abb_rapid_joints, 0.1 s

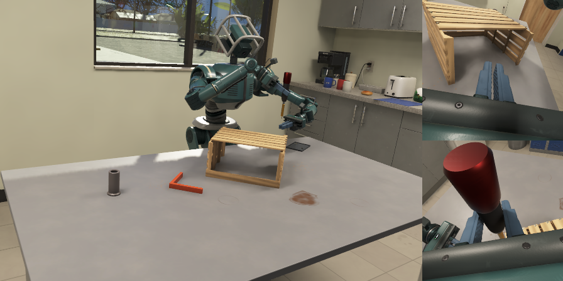R joints 77 37 -48 108 -115 70 24, 559 -74 350, 67 55 -49, 63 -78 -1, 29. L joints 57 46 -69 102 -44 33 -72, 471 13 159, 13 -97 -18, -99 -13 0, 5. Torso joints 306. Base. Camera 1801 -1319 589, -79 54 -28, 54 84 8
T_ROB_R: MoveAbsJ [77.1,37.0,-47.7,107.5,-115.3,70.0,23.9], vmax, fine, tool0;
T_ROB_R: g_MoveTo 29.0;
T_ROB_L: MoveAbsJ [56.6,46.1,-69.1,102.1,-43.7,32.6,-71.6], vmax, fine, tool0;
T_ROB_L: g_MoveTo 5.4;
Set_torso [306.5];
Set_base [0.0,0.0,0.0];

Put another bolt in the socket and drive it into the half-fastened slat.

T_ROB_R: MoveAbsJ [77.8,38.3,-47.2,101.3,-115.7,69.3,21.0], vmax, fine, tool0;
T_ROB_R: g_MoveTo 0.1;
T_ROB_L: g_MoveTo 7.7;
Set_base [0.0,-0.1,0.0];
